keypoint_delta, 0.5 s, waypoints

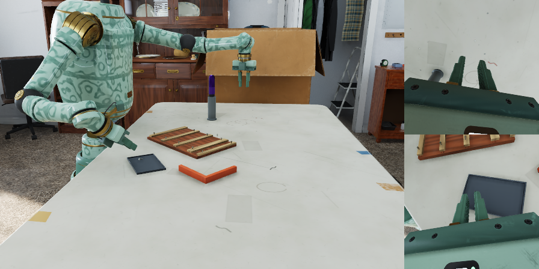R -242 396 1135, 51 67 55, 74 0 -68, 12. L 208 306 1800, 0 100 0, 92 0 -39, 26. Base. Camera 458, 0 30 95, 100 1 0

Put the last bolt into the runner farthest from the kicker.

R487526492518488499514489496 L501500500499501500499500500 B500500500
